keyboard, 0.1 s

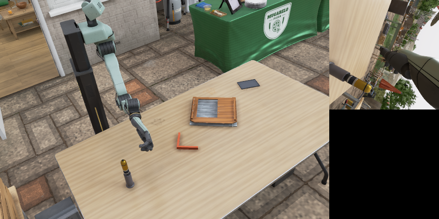R -264 1093 1047, -43 36 -83, 90 7 -44, 0, tips 79 114 95, 31 97 125, 7 101 133, -17 94 126. Base. Camera 1331, -6 63 78, 100 10 0

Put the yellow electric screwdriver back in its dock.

esc
